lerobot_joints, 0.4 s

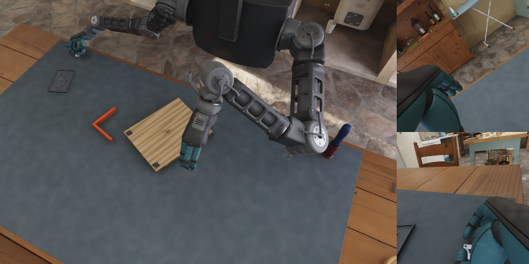R joints -24 30 83 48 79 -49 -17, 73 -866 12, 65 7 -75, 11 -99 0, 8, tips 17 31 107, 18 63 108, 7 44 74, -10 40 66. L joints 67 23 -46 114 41 -114 57, 517 73 416, 0 0 -100, -100 0 0, 96, tips 15 12 123, 21 -106 124, 4 -106 125, -13 -107 122. Torso joints 382. Base. Camera 903 277 1172, -49 -24 -84, -44 90 0
{"right_j1.pos": -23.8, "right_j2.pos": 30.4, "right_j3.pos": 83.1, "right_j4.pos": 48.4, "right_j5.pos": 78.9, "right_j6.pos": -48.8, "right_j7.pos": -17.1, "right_grip.pos": 8, "right_thumb_x.pos": 17.3, "right_thumb_y.pos": 30.8, "right_thumb_z.pos": 106.7, "right_index_x.pos": 18.1, "right_index_y.pos": 63.3, "right_index_z.pos": 107.7, "right_middle_x.pos": 6.5, "right_middle_y.pos": 43.6, "right_middle_z.pos": 74.1, "right_ring_x.pos": -9.6, "right_ring_y.pos": 40.5, "right_ring_z.pos": 66.0, "left_j1.pos": 67.0, "left_j2.pos": 23.1, "left_j3.pos": -46.4, "left_j4.pos": 113.8, "left_j5.pos": 40.9, "left_j6.pos": -114.3, "left_j7.pos": 57.4, "left_grip.pos": 100, "left_thumb_x.pos": 15.1, "left_thumb_y.pos": 12.0, "left_thumb_z.pos": 123.1, "left_index_x.pos": 21.1, "left_index_y.pos": -105.7, "left_index_z.pos": 124.2, "left_middle_x.pos": 4.0, "left_middle_y.pos": -106.2, "left_middle_z.pos": 125.3, "left_ring_x.pos": -12.5, "left_ring_y.pos": -106.9, "left_ring_z.pos": 121.5, "t1.pos": 382.3, "forward.pos": 0.0, "left.pos": 0.0, "turn_left.pos": 0.0}

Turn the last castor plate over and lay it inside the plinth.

{"right_j1.pos": -31.0, "right_j2.pos": 28.6, "right_j3.pos": 76.0, "right_j4.pos": 61.9, "right_j5.pos": 62.4, "right_j6.pos": -45.3, "right_j7.pos": 1.3, "right_grip.pos": 8, "right_thumb_x.pos": 17.4, "right_thumb_y.pos": 30.5, "right_thumb_z.pos": 106.7, "right_index_x.pos": 18.1, "right_index_y.pos": 63.3, "right_index_z.pos": 107.6, "right_middle_x.pos": 6.5, "right_middle_y.pos": 43.7, "right_middle_z.pos": 73.5, "right_ring_x.pos": -9.6, "right_ring_y.pos": 40.5, "right_ring_z.pos": 65.4, "left_j1.pos": 67.0, "left_j2.pos": 23.1, "left_j3.pos": -46.4, "left_j4.pos": 113.8, "left_j5.pos": 40.8, "left_j6.pos": -114.3, "left_j7.pos": 57.4, "left_grip.pos": 100, "left_thumb_x.pos": 15.1, "left_thumb_y.pos": 12.0, "left_thumb_z.pos": 123.1, "left_index_x.pos": 21.1, "left_index_y.pos": -105.7, "left_index_z.pos": 124.2, "left_middle_x.pos": 4.0, "left_middle_y.pos": -106.2, "left_middle_z.pos": 125.3, "left_ring_x.pos": -12.5, "left_ring_y.pos": -106.9, "left_ring_z.pos": 121.5, "t1.pos": 382.3, "forward.pos": 0.0, "left.pos": 0.1, "turn_left.pos": 0.0}
